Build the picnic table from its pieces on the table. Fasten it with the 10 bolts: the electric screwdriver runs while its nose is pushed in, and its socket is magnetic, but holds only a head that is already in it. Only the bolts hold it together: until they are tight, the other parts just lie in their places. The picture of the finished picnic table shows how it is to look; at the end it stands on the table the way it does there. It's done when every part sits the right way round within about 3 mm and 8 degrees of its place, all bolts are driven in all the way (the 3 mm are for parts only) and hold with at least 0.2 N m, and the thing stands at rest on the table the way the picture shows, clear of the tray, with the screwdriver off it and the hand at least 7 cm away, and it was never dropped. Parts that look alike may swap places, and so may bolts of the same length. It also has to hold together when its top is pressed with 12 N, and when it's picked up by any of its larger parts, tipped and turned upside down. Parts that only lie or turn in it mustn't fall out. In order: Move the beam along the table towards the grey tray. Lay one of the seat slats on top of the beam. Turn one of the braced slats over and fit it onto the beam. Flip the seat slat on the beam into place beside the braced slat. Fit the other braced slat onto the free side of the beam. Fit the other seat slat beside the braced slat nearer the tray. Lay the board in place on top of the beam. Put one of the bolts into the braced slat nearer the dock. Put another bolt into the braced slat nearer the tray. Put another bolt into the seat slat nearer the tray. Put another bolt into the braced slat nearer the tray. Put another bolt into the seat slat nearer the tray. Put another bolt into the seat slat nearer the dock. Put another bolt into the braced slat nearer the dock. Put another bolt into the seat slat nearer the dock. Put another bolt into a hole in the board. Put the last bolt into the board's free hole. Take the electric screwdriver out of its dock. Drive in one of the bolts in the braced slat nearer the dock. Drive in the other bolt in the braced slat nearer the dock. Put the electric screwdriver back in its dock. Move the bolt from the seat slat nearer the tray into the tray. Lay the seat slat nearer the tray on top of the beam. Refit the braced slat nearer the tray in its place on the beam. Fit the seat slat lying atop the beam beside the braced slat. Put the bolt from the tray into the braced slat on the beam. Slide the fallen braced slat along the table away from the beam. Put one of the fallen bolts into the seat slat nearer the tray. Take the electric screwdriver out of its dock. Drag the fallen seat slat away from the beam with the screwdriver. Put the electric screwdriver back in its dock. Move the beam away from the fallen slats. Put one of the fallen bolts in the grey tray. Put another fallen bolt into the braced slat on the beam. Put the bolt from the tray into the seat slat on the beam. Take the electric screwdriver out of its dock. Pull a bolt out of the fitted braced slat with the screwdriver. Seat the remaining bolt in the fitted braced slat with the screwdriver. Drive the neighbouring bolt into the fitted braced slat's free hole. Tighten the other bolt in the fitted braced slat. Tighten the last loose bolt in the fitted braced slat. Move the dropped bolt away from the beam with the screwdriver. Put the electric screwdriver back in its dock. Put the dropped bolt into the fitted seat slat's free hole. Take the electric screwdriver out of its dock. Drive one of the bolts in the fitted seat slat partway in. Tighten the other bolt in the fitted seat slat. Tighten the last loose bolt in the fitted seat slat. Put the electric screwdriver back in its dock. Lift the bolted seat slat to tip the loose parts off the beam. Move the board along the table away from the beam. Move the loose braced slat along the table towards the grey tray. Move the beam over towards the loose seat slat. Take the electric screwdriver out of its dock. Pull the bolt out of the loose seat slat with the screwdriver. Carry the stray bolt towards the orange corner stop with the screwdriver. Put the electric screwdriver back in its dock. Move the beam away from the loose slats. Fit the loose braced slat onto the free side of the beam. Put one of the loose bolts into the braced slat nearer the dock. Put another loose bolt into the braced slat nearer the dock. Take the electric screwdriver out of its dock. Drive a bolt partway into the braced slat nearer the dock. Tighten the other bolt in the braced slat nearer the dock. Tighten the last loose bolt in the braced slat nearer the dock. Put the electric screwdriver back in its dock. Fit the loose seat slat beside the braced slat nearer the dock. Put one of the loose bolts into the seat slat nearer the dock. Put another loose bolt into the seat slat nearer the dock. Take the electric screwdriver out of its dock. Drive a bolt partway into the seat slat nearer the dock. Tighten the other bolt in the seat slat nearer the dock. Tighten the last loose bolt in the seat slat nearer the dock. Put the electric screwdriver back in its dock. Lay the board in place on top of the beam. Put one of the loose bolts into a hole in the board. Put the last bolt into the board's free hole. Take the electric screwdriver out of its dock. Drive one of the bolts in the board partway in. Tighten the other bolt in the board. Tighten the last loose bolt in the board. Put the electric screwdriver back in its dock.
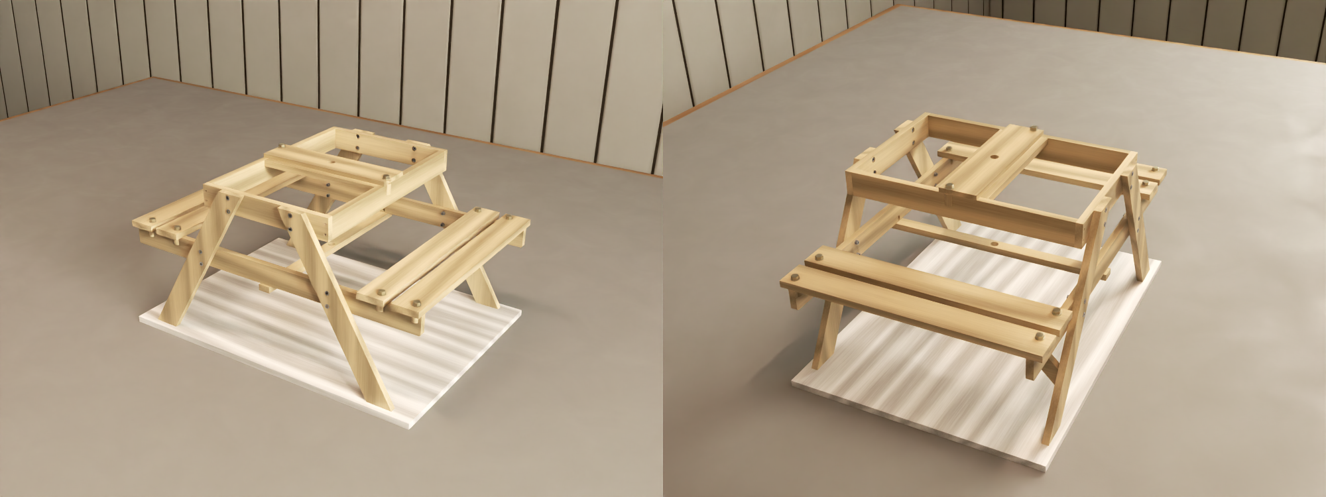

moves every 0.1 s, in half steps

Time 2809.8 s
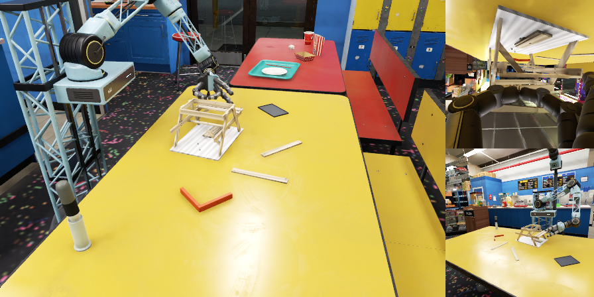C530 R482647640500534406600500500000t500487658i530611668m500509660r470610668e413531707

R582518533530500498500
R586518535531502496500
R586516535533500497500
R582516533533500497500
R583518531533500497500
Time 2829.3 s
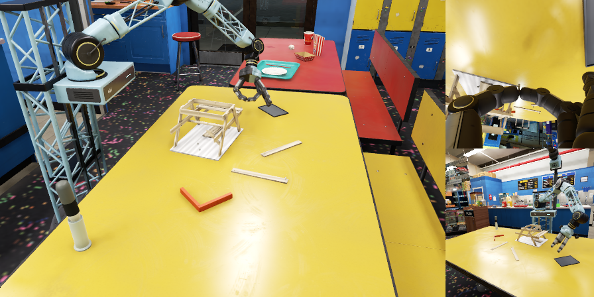C530 R526657658486579440599509489000t500487658i530611668m500509660r470611668e447531676

R410480465463496505500
R410478465463496505500
R409476463464496503500
R408474464463494501500
R405474465463492501500
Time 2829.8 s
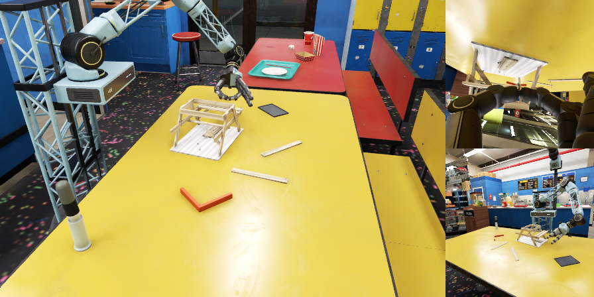C530 R502651647488556418599507491000t500487658i530611668m500509660r470611668e432528691

R404474462464492499500
R407474462465492497500
R411474464465490497500
R421486469470490497500
R436500475477492497500
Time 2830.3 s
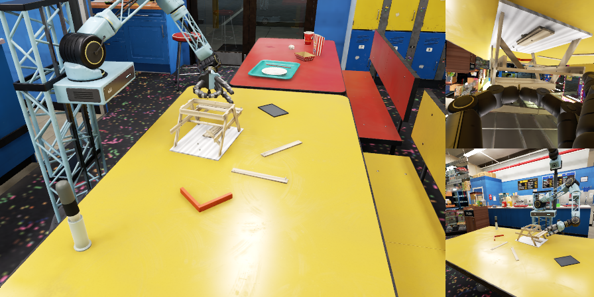C530 R480644638496532405600503497000t500487658i530611668m500509660r470611668e414529705

R459510483483496498500
R477514492491498500500
R490516497
R494512499
Rm500498499
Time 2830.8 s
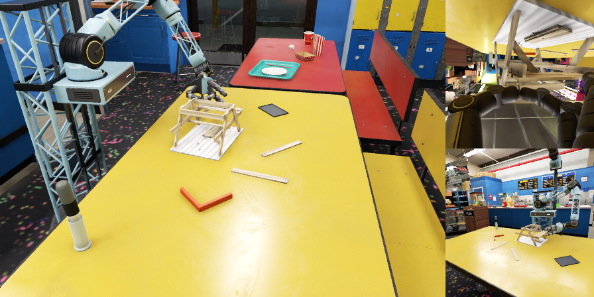C530 R472647635500522403600501500000t500487658i530611668m500509660r470611668e410534709

R500502500
hold
hold
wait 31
R500504500
R502506501
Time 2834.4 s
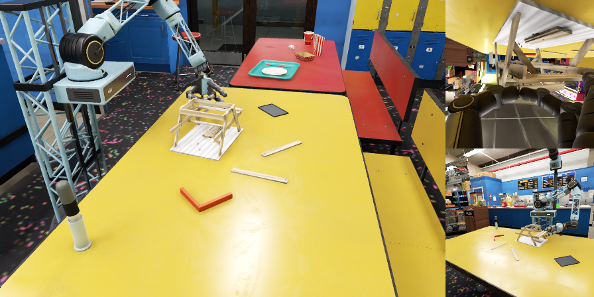C530 R472648635500523403600501500000t500487658i530611668m500509660r470611668e411534709

R502506501
R500506500
hold
hold
hold
hold
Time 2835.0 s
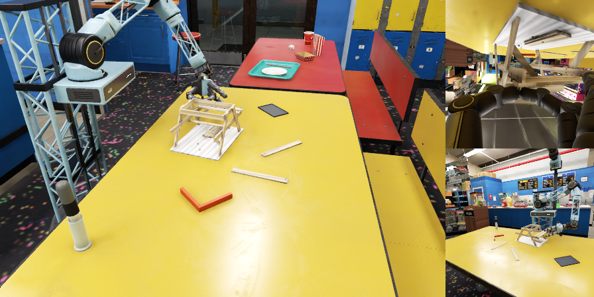C530 R472649635500523403600502500000t500487658i530611668m500509660r470611668e411535710

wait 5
Rm500497498
R501502498
R501504498
hold
hold
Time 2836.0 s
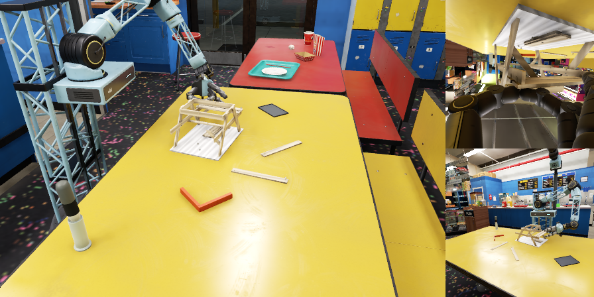C530 R473649635500523403600502500000t500487658i530611668m500509660r470611668e411536710

hold
hold
Re494506508
hold
hold
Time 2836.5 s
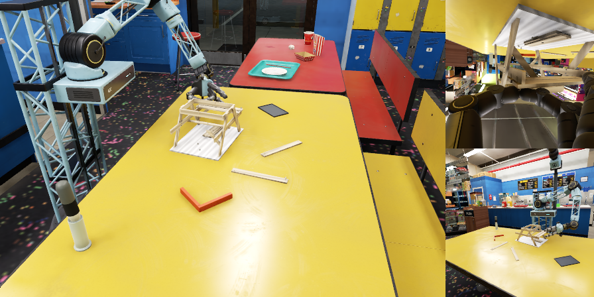C530 R472649635500523403600501500000t500487658i530611668m500509660r470611668e410537711

hold
hold
hold
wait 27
R500498500
R500494500
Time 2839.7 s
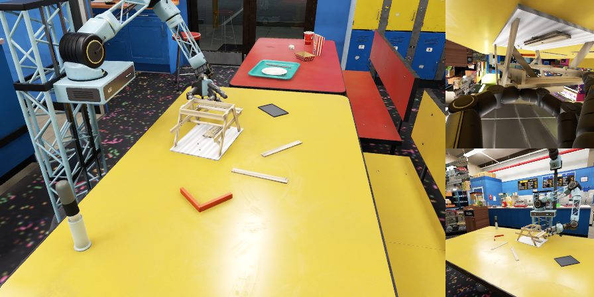C530 R472649635500523403600502500000t500487658i530611668m500509660r470611668e410536711

R501490498
R501488498
R508488502503500499500
R516486508505500498500
R533490515512500499500
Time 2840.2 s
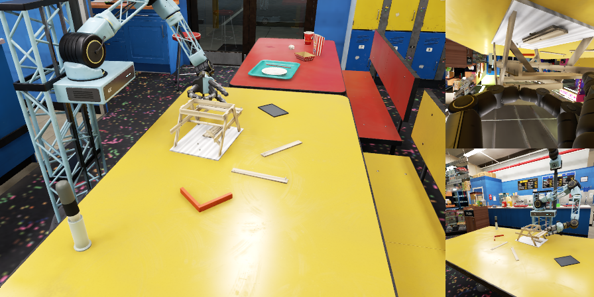C530 R474646636500525403600501500000t500487658i530611668m500509660r470611668e410533709

R552498521519500499500
R567506527525502500500
R578514533529502497500
R583518535531500496500
R583518535532500499500
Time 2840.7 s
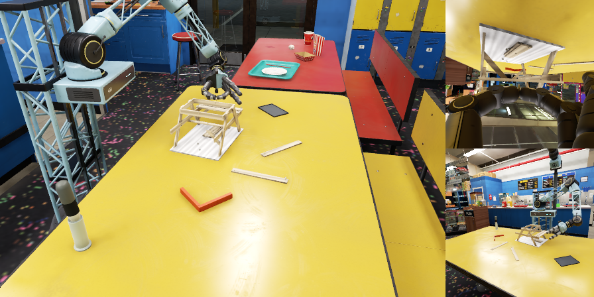C530 R490648643499543410600500499000t500487658i530611668m500509660r470611668e420527700

R584518534532500499500
R586520535533500497500
R584518534534500496500
R582516533533500497500
R583516531533500497500
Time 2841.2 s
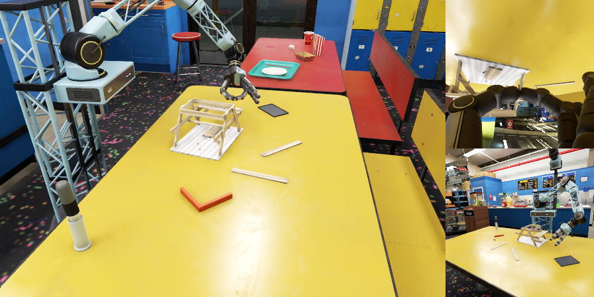C530 R515654654499569428600499498000t500487658i530611668m500509660r470611668e434526687

R585518532533500497500
R583518531533500497500
R582520533533500497500
R582522533534500496500
R583524531534500496500
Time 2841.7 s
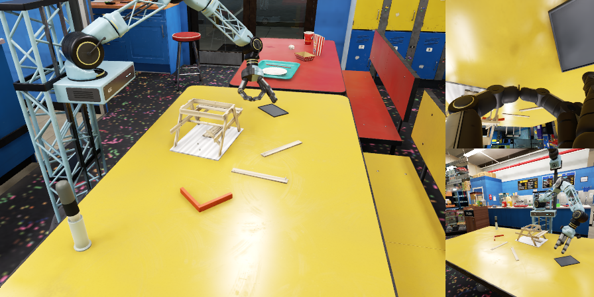C530 R538660664500587451600498497000t500487658i530611668m500509660r470611668e449530673

R584522529533500497500
R584522529533500497500
R578524528531500496500
R570526526529500497500
R551530523522500496500
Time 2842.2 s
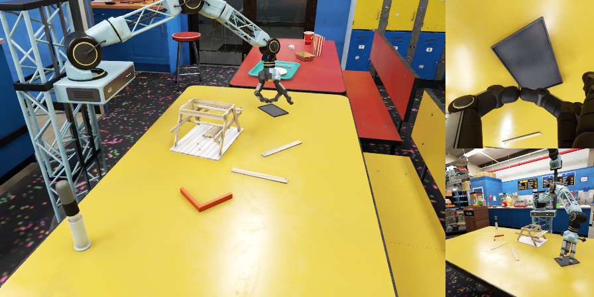C530 R560666672502597476600497496000t500487658i530611668m500509660r470611668e462542659

R534532518515500497500
R517526511510500498500
R507520504
R500512500
hold
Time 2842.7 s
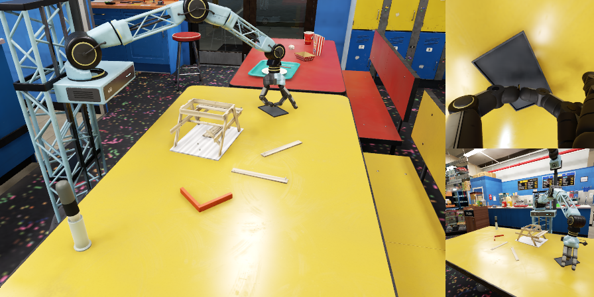C530 R565672675502599483600497496000t500487658i530611668m500509660r470611668e466548656

hold
hold
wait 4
R500500500
hold
R500506500i500501499m500498499r500501499
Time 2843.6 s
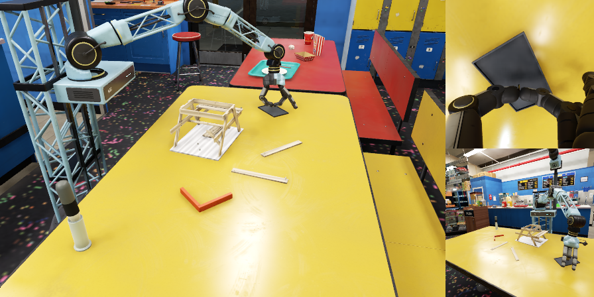C530 R564672675503599483600497496000t500487658i530611668m500509660r470611668e466548656

R500512500t500501499i500502499r500502498
R498518499i500503498r500504497
R498520499t500501500i500504498m500499500r500504497
R500516500i500503498r500504497
R500510500
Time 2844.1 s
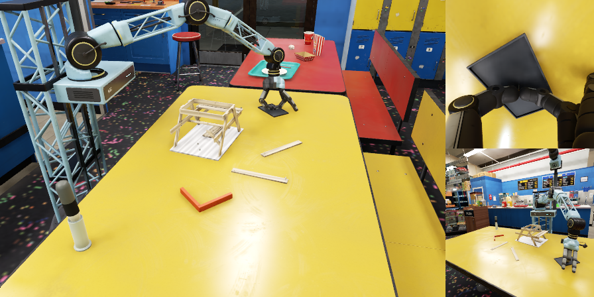C530 R565677675503599483600497496000t500487658i530616665m500509660r470615664e467551656

Rt500500499i500500499r500500501
Rt500499500i500499501m500500499r500498502
R500502500m500501500
Rt500499500i500499500m500502500r500499500
Rt500498500i500500499m500502500r500499500
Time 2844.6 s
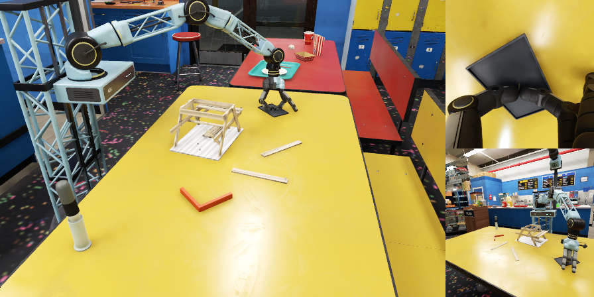C530 R565677675503599483600496496000t500486658i530615666m500510660r470613666e467551656

Rt500499500i500500499m500502500
Ri500499501
hold
Ri500497502
Ri500497502
R499494497
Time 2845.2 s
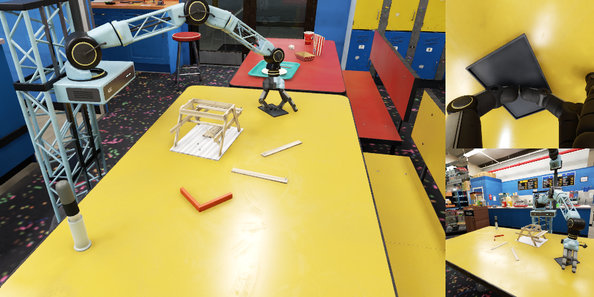C530 R565677675503599483600496496003t500485658i530614665m500512660r470613666e467551656

R499484497
R499474493
R500468487i500505496m500501500r500506496
R500472487i500509493r500509494
R501480489i500510492r500509493
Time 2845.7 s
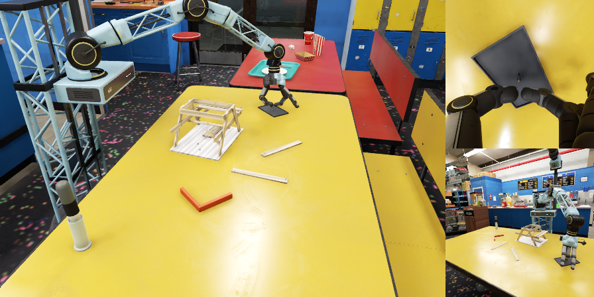C530 R565671673503599484600496496003t500485658i530617663m500512660r470618662e466546655

R499492493i500507494r500506495
hold
Ri500502498
R500498500r500501499
Ri500501499
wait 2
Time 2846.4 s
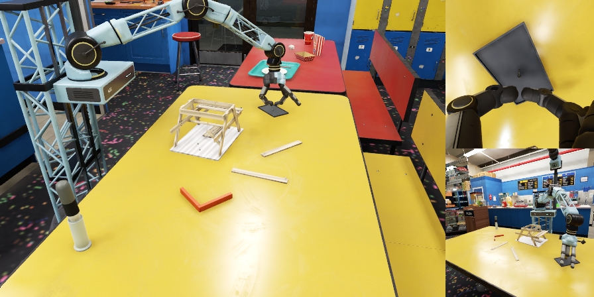C530 R564670672503599483600497496004t500485658i530624657m500512660r470624657e466545654

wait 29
R500496500
R499494502
R501494503500498500500
R501498503500496500500
R500500504500496500500
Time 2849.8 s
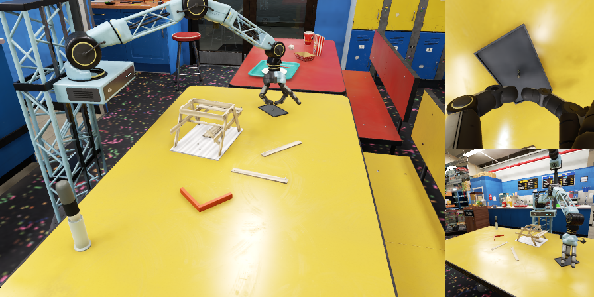C530 R565669673503599483600497498004t500485658i530624657m500512660r470624657e466545654

R498502504
R498504504500498500500
R499506502
hold
hold
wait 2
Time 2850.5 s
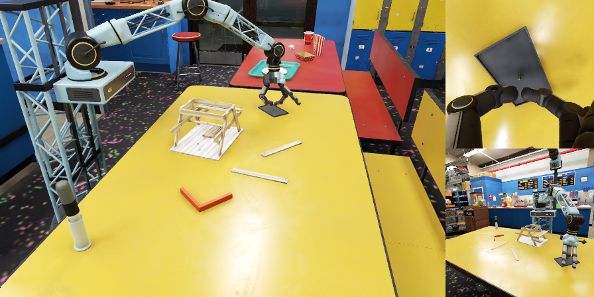C530 R564670673503599483600497499004t500485658i530624657m500512660r470624657e466545655

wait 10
R500502500
R501510503
R499518506
R498526508
R499530506501498498500
